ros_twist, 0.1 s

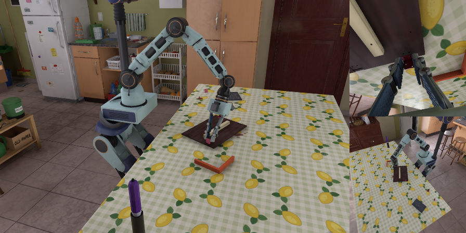R 484 -83 48, -18 -40 -90, 91 -41 0, 22. Base. Camera 721 -1236 726, -31 85 -43, 94 33 -3

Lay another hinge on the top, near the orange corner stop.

twist: {linear: {x: 0.000, y: 0.000, z: -0.010}, angular: {x: 0.00, y: 0.00, z: 0.00}}
gripper: {position: 0.000}
cmd_vel: {linear: {x: 0.000, y: 0.000}, angular: {z: 0.00}}
